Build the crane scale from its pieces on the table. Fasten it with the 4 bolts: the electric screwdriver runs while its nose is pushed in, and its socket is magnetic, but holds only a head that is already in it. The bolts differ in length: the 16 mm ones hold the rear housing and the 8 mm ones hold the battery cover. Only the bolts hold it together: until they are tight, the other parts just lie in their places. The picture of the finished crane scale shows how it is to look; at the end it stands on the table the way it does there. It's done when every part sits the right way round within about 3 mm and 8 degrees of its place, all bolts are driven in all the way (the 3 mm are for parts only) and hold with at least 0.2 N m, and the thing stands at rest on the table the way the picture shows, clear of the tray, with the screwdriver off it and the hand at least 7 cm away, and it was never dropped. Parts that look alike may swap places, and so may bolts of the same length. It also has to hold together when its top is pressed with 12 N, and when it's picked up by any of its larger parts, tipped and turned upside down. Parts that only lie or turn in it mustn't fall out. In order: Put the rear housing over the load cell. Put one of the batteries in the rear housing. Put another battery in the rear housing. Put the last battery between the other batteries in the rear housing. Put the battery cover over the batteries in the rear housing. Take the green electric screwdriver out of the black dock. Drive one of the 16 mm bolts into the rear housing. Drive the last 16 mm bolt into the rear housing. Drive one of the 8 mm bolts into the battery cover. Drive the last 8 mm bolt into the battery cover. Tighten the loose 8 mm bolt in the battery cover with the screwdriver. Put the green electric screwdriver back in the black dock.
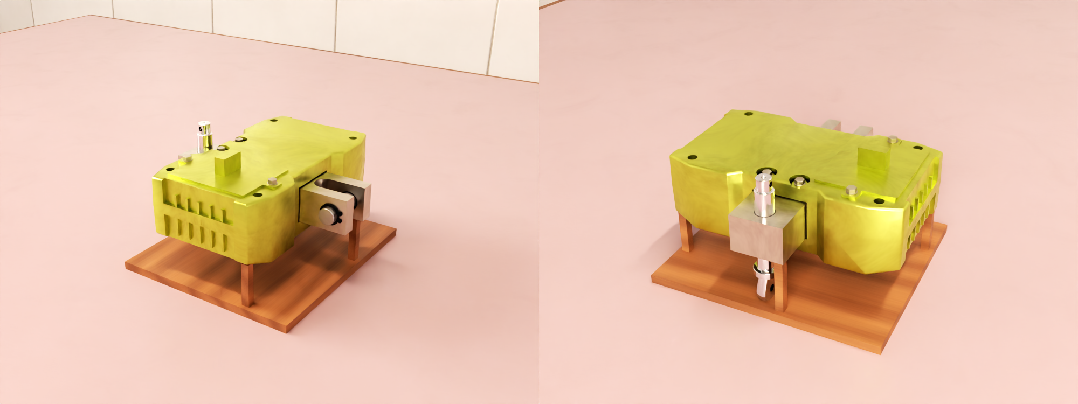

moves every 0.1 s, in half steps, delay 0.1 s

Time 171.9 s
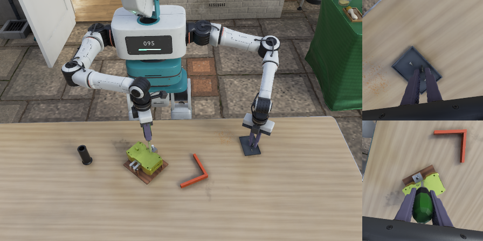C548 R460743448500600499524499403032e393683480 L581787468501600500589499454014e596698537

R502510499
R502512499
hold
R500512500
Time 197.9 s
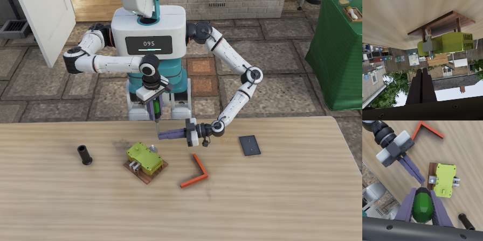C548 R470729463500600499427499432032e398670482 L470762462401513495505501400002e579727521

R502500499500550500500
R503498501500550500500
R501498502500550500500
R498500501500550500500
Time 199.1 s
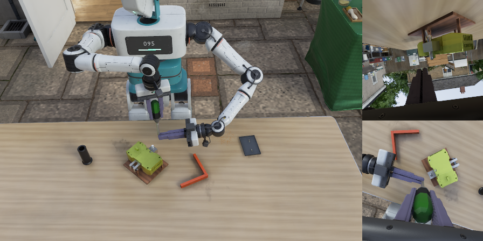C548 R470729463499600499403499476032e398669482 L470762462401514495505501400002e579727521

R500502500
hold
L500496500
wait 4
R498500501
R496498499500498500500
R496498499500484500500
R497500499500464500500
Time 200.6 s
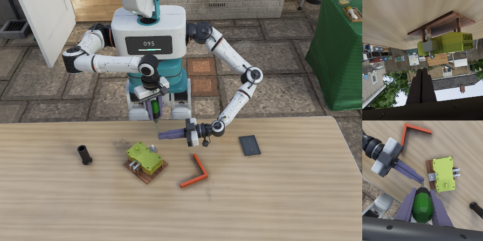C548 R469729462500600499416500446032e397670482 L470762462401513495505501400001e579727521

R499500498500450500500
R500500500500450500500
R500500500500450500500
R500500500500450500500
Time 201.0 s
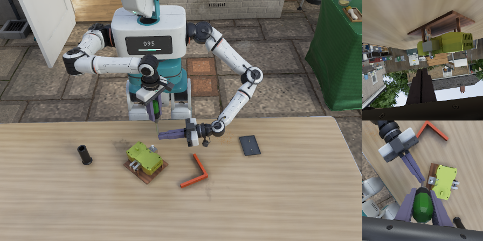C548 R469729462500600500443500418032e397671481 L470762462401513495505501400001e579727521

R500498500500450500500
R500498500500450500500
R500498500500450500500
R500498500500450500500
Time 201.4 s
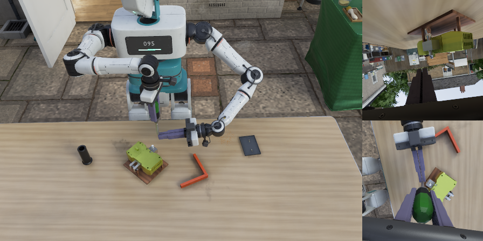C548 R469729462500600500478500402032e397673481 L469762462401513495505501400002e579727521

R500498500500450500500
R502498499500450500500
R501496497500450500500
R499496498500452500500
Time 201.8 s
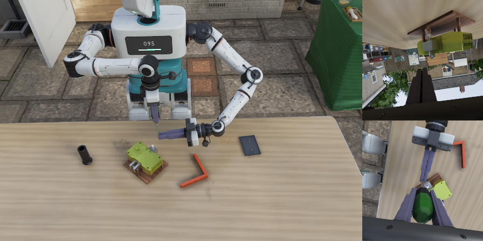C548 R469729462500600500516500401032e398674481 L470762462401513495505501400002e579727521

R500498500
R500498500498502501500
R500500500497518499500
R500500500497522499500
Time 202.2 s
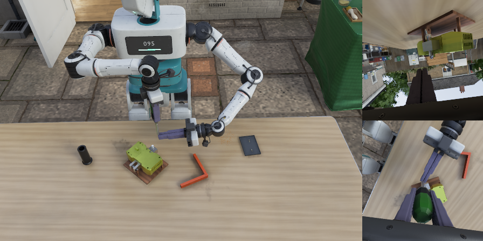C548 R469729462500600500535500406032e398674481 L470762462401513495505501400001e579727521

R500500500500516500500
R500500500
hold
hold
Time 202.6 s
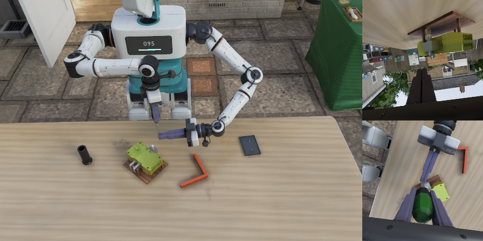C548 R469730462500600500524500403032e398674481 L470762462401513495505501400001e579727521

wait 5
R500498500
R500496500
R501496502500516500500
R501496502500536500500
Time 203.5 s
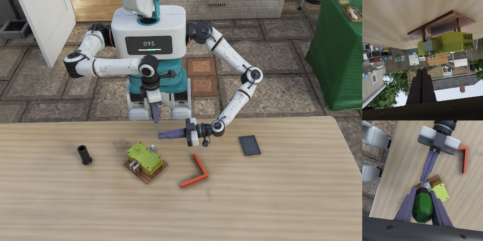C548 R469729462501600500523500403032e397674481 L470762462401513495505501400000e579727521

R501496502500548500500e499488503
R500498500500550500500
R500496500500550500500
R500496500500548500500
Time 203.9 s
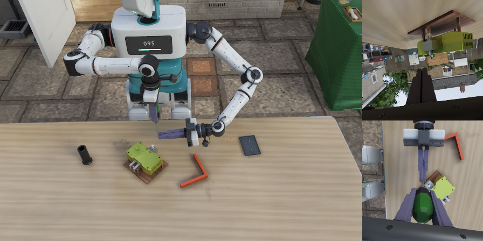C548 R469729462500600500487500401032e397673481 L470762462401513495505501400001e579727521

hold
R501500502500498500500
R500502500500482500500
R500502500500478500500
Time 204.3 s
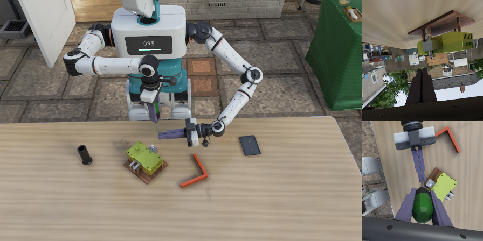C548 R469729462500600500475500403032e397672481 L470762462401513495505501400002e579727521

R500500500500484500500
R500500500
R500500500500498500500
hold
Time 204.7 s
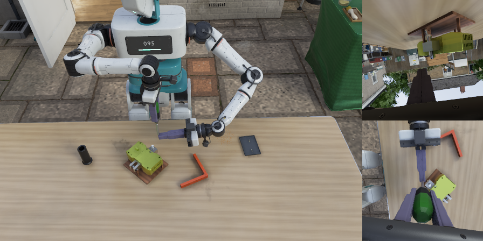C548 R469730462500600500484500401032e397673481 L470762462401513495505501400000e579727521

hold
hold
hold
hold
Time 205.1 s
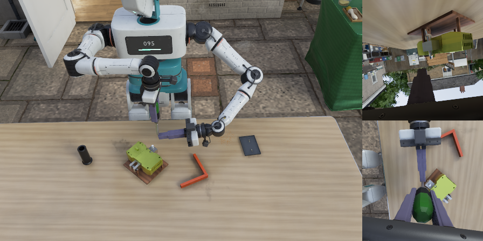C548 R468730462500600500484500401032e397673481 L470762462401513495505501400000e579727521

hold
hold
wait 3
L498502501500500500514
L498502501500500500509
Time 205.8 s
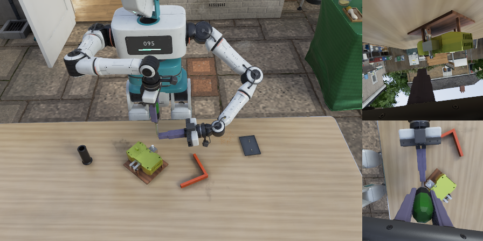C548 R468730462499600500484500401032e398673481 L470762462401513495505501400000e579727521

hold
hold
hold
hold
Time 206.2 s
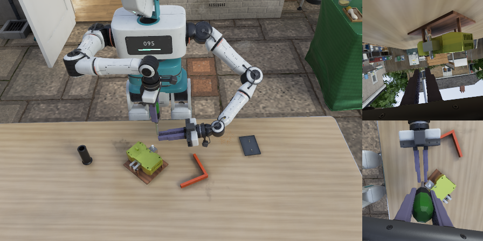C548 R469730462500600500484500401032e397673481 L469762462401513495505501400011e578727521

L502498499
L508496499
L520494502
R497496497 L541496504497500497500e520478510
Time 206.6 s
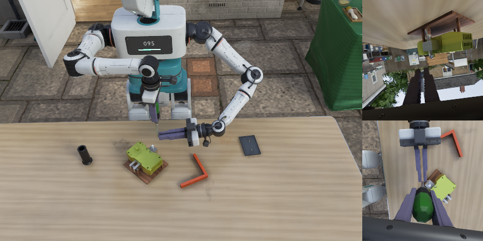C548 R469730462500600500484500401032e397673481 L471762462401513495505501400008e579727521

R489494493 L562500503493502492500
R472498477 L578508509481504481500
R454508462 L590520513471508467500
R447522458 L596522511464514459500
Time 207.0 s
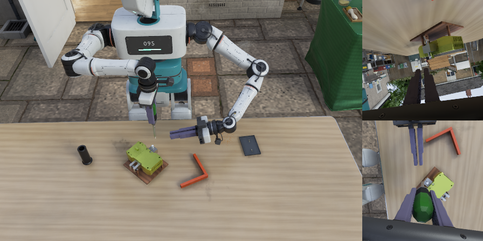C548 R464730458500600500484500401032e395673481 L486763464403523495503490401008e585721526

R450532461 L597522509461518456500
R467534475498500501500 L600524510460520454500
R486526494 L601524514463524455500
R497514503 L603524513465526455500
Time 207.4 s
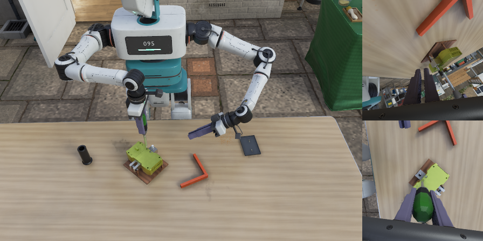C548 R455737451500600499484499401032e388677481 L508768466416553496481463409008e592709533

L605524513468530453500
L605524513471534455500
L606522510473536454500
L609520507477536455500
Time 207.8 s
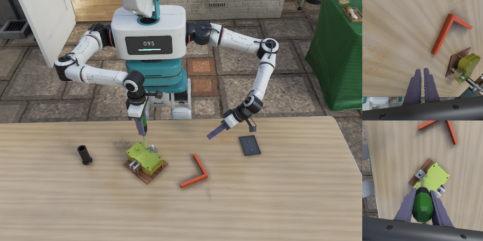C548 R455738452500600499484499401032e387678481 L531773469438578497447455428008e596702538

L611518505479538454500
L609520507484542455500
L607520508487544454500
L608520510490542455500
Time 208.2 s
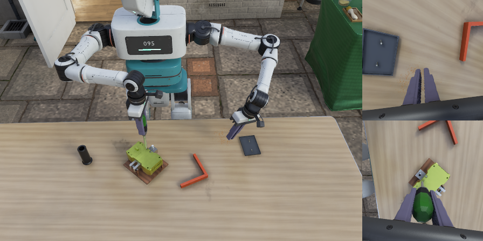C548 R455738452500600499484499401032e387678481 L555777470467594499416470455008e597698541

L605522513493542458500
L585530511497536465500
L559538507500524475500e499498496
L530538503500512485500
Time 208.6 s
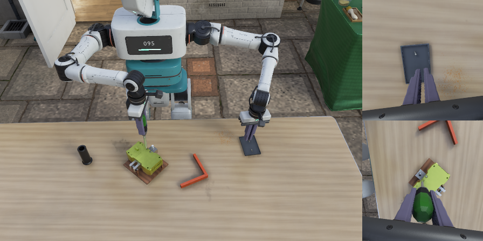C548 R455738452500600499484499401032e387678481 L576782472495600500402495483008e597697543

L511530501
L503520501
L500506500500500500500
hold
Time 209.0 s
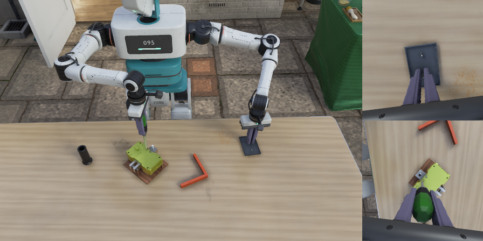C548 R455738452500600499484499401032e387678481 L579788472499600500401499486008e597698542

hold
L500500500
hold
hold
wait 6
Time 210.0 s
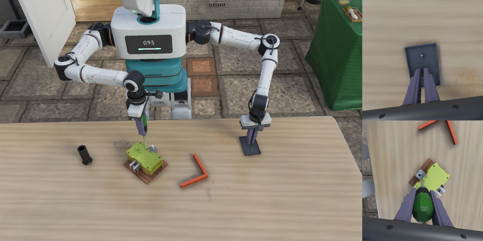C548 R455738452500600499484499401032e387678481 L579788472499600500401499486008e597698542

hold
hold
hold
hold
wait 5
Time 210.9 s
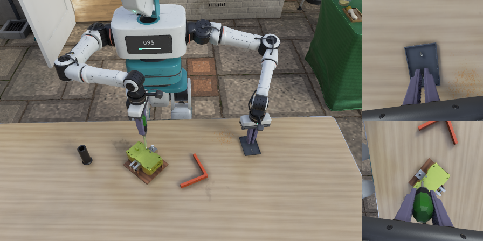C548 R455738452500600499484499401032e387678481 L579788472499600500401499486008e597698542

hold
hold
hold
hold
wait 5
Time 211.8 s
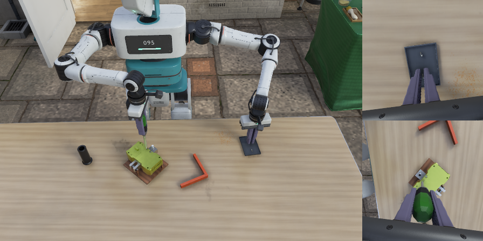C548 R455738452500600499484499401032e387678481 L579788472499600500401499486008e597698542

hold
hold
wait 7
R502502499
R502506499
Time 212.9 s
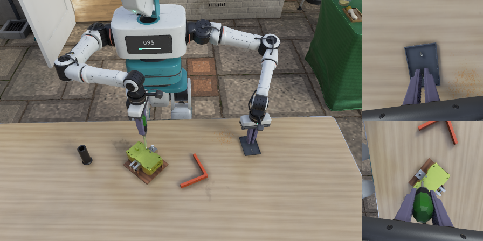C548 R455738452500600499484499401032e387678481 L579788472499600500401499486008e597698542

R502506499
R501504502
R501504502
R500504500
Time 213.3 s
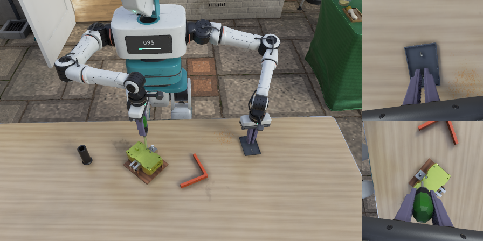C548 R456740452500600499484499401032e387678481 L579788472499600500401499486008e597698542

R500506500
R500508500
R500510500
R500498500
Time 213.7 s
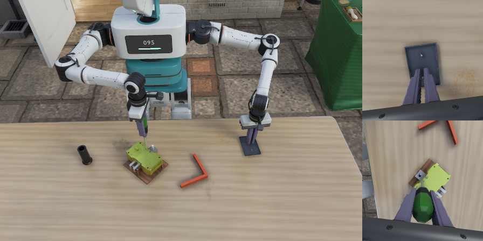C548 R456741452500600499484499401032e387679481 L579788472499600500401499486008e597698542

hold
hold
R500500500
hold
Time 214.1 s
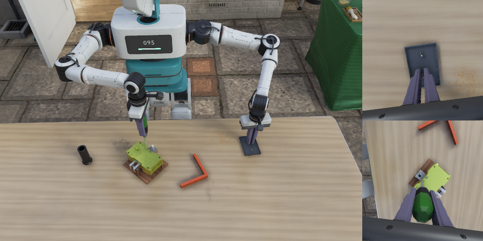C548 R456740452500600499484499401032e387679481 L579788472499600500401499486008e597698542

hold
hold
hold
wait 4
R500502500
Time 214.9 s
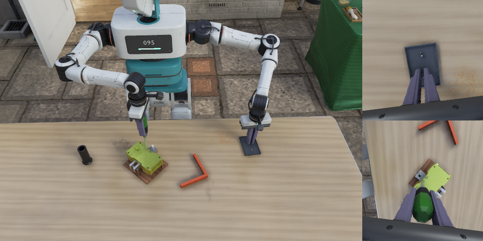C548 R456740452500600499484499401032e387679481 L579788472499600500401499486008e597698542

R501502502
hold
R501504502
R498504501
